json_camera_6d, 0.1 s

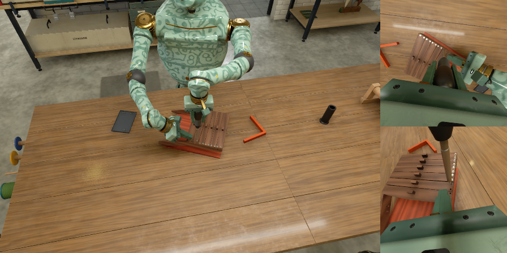R -4 47 1230, 77 37 53, 7 76 -64, 0. L 33 -30 1111, 0 64 77, -100 5 -5, 34. Base. Camera 1068, 0 -64 -77
{"right": {"position": [-0.004, 0.047, 1.230], "rotation": [0.640, -0.529, -0.557, 0.070, 0.763, -0.643], "gripper": 0.000}, "left": {"position": [0.033, -0.030, 1.111], "rotation": [0.068, 0.768, -0.637, -0.998, 0.050, -0.046], "gripper": 0.034}, "base": [0.000, 0.000, 0.000]}

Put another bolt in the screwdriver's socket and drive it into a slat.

{"right": {"position": [-0.005, 0.049, 1.233], "rotation": [0.640, -0.529, -0.557, 0.070, 0.762, -0.644], "gripper": 0.004}, "left": {"position": [0.032, -0.024, 1.112], "rotation": [0.068, 0.767, -0.638, -0.998, 0.051, -0.044], "gripper": 0.000}, "base": [0.000, 0.000, 0.000]}
